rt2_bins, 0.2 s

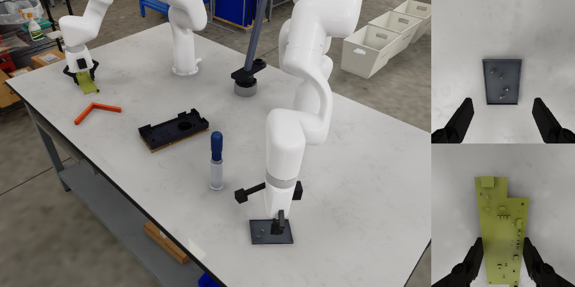R 458 -567 28, -2 -9 -100, -97 24 0, 61. L 504 524 74, 0 0 -100, -70 -71 0, 89. Camera 1011 800 818, -54 -52 -66, -70 72 0

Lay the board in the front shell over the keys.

0 128 128 136 128 128 128 113 128 128 128 128 128 128 0
